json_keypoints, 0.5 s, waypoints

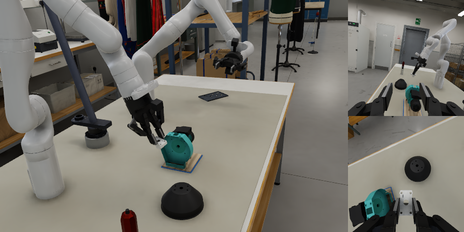R 398 -178 192, 35 8 -93, -32 -93 -20, 24. L 495 240 304, 0 -100 0, -99 0 16, 54. Camera 821 -890 605, -41 82 -39, 90 42 -6
{"right": {"points": [355.9, -187.3, 304.3, 405.1, -157.5, 196.7, 391.1, -198.1, 187.9]}, "left": {"points": [494.2, 359.8, 303.9, 458.2, 239.6, 310.2, 531.2, 239.9, 298.3]}}

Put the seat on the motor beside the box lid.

{"right": {"points": [328.8, -62.2, 318.7, 371.8, -49.6, 207.0, 372.2, -69.6, 206.7]}, "left": {"points": [494.0, 359.9, 303.8, 458.1, 239.8, 310.2, 531.1, 240.1, 298.3]}}
